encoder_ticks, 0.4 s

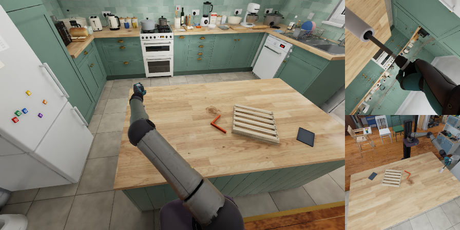R joints -38 75 -38 45 93 -18 -143, 874 228 250, 76 -65 -10, 63 76 -14, 0, tips 35 64 102, 20 39 67, 5 37 67, -9 33 62, -22 32 59. Torso joints 679. Base. Camera 24 145 807, 70 -9 -71, -13 -99 0
1610,2899,1618,2556,3109,1842,419,0,35,64,102,20,39,67,5,37,67,-9,33,62,-22,32,59,679,0,0,2048

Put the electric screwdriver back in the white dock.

1600,2946,1575,2546,3105,1846,484,0,34,65,102,20,46,58,5,47,60,-11,44,54,-22,42,47,678,0,0,2048
